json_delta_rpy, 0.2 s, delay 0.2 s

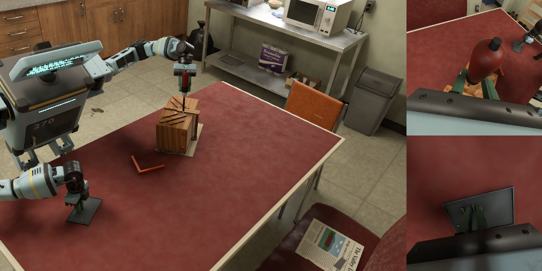R 492 -132 15, 0 0 -100, -53 85 0, 11. L 428 527 331, 54 -50 -68, -68 -73 0, 33. Base. Camera 1482 -586 1174, -51 63 -59, 73 68 8

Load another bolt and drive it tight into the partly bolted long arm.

{"left": {"position": {"x": 2.1, "y": 1.9, "z": -2.3}, "grip": 0.21}}
